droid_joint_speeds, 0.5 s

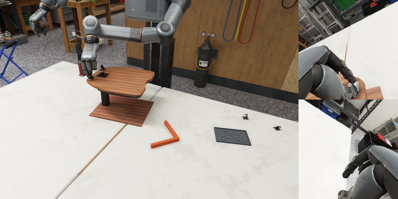R joints 29 124 -63 124 59 -22 64, 471 -505 1054, 0 0 -100, 96 -26 0, 12, tips 17 26 123, 25 67 125, 6 44 75, -13 40 67. L joints 53 12 -59 79 14 -97 91, 622 -26 974, -1 2 -100, -88 -47 0, 0, tips 16 -34 123, 24 -56 125, 6 -45 65, -13 -42 58. Torso joints 744. Base. Camera 1301 622 1406, -76 -37 -54, -45 89 2

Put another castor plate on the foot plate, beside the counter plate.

[0.00, 0.00, 0.00, 0.00, 0.00, 0.00, 0.00, 0.87, 0.000, 0.000, 0.000, 0.000, 0.000, 0.000, 0.000, 0.000, 0.000, 0.000, 0.000, 0.000, -0.01, 0.00, -0.01, -0.01, -0.01, 0.02, 0.00, 1.00, 0.000, 0.000, 0.000, 0.000, 0.000, 0.000, 0.000, 0.000, 0.000, 0.000, 0.000, 0.000, 0.000, 0.000, 0.000, 0.000]
